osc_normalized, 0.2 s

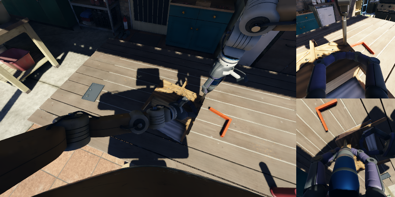R 432 -267 265, 0 0 -100, -50 87 0, 22, tips 0 -20 145, 0 18 146. L 405 -217 175, 47 -80 -38, -86 -51 -1, 0, tips 0 6 130, 0 -5 130. Base. Head 0 55. Camera 89 -1 684, 57 0 -82, 0 -100 0

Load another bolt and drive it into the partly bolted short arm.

[0.000, 0.000, 0.000, 0.000, 0.000, 0.000, 0.88, 0.000, 0.000, 0.000, 0.000, 0.000, 0.000, 0.000, 0.000, 0.000, 0.000, 0.000, 0.000, 1.00, 0.000, 0.000, 0.000, 0.000, 0.000, 0.000, 0.000, 0.000, 0.000, 0.000, 0.000]
